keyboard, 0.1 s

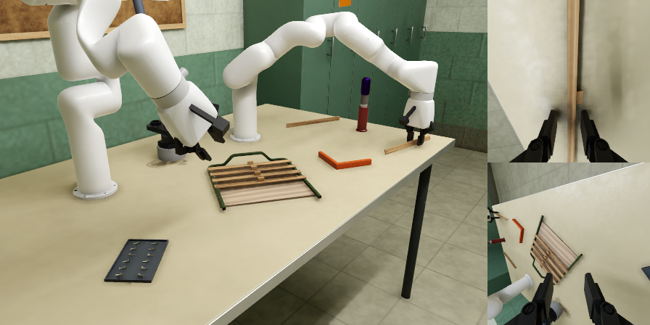R -82 283 831, 39 82 42, -56 58 -60, 44. L 643 482 1443, 0 100 0, -58 0 81, 34. Camera 512, -1 37 93, 100 2 0

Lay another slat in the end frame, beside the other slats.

R> x1
